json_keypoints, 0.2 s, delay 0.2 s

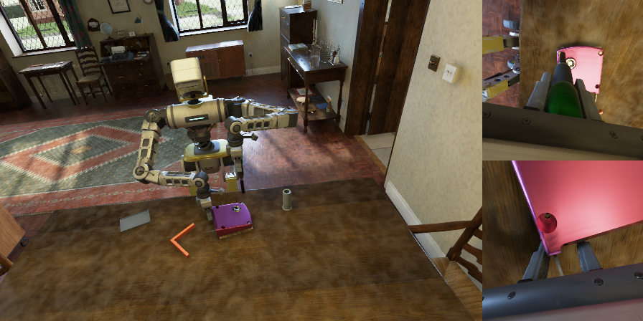R 408 -4 27, 12 2 -99, 99 12 12, 37. L 380 176 275, 0 1 -100, 100 -8 0, 34. Base. Camera 1372 162 987, -82 2 -57, 10 99 -11
{"right": {"points": [394.0, -6.6, 146.0, 380.0, -7.6, 23.5, 436.0, -0.7, 30.2]}, "left": {"points": [379.7, 174.8, 394.8, 407.1, 173.3, 274.8, 353.0, 177.7, 274.7]}, "base": [0.0, 0.0, 0.000]}

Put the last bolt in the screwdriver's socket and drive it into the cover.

{"right": {"points": [394.5, -7.4, 142.5, 380.6, -8.4, 19.9, 436.6, -1.4, 26.7]}, "left": {"points": [379.5, 174.7, 395.8, 401.9, 173.6, 275.8, 357.9, 177.3, 275.7]}, "base": [0.1, 0.0, 0.000]}
